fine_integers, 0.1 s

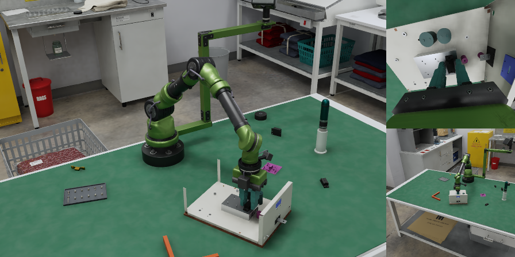R 496 75 60, 0 0 -100, 89 45 0, 26. Camera 1417 -569 905, -79 40 -46, 47 88 -4
49596,7486,6030,16417,26775,19,2622

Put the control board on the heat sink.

49600,7484,7117,16408,26773,36,2732
